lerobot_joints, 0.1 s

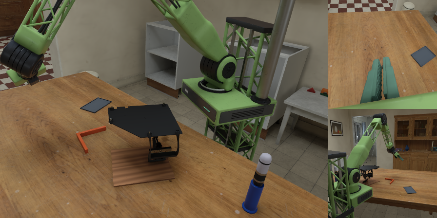R joints -10 43 101 -64 63 -63, 880 -53 259, 9 -80 -59, -90 -32 30, 6. Torso joints 651. Base. Camera 741 946 643, -35 -80 -48, -93 37 5
{"j1.pos": -10.0, "j2.pos": 42.7, "j3.pos": 101.2, "j4.pos": -64.5, "j5.pos": 63.1, "j6.pos": -62.9, "grip.pos": 6, "t1.pos": 650.7, "forward.pos": 0.0, "left.pos": 0.0, "turn_left.pos": 0.0}

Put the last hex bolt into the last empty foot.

{"j1.pos": -10.0, "j2.pos": 42.7, "j3.pos": 101.2, "j4.pos": -64.4, "j5.pos": 63.0, "j6.pos": -62.9, "grip.pos": 0, "t1.pos": 650.6, "forward.pos": 17.0, "left.pos": -40.6, "turn_left.pos": 5.9}
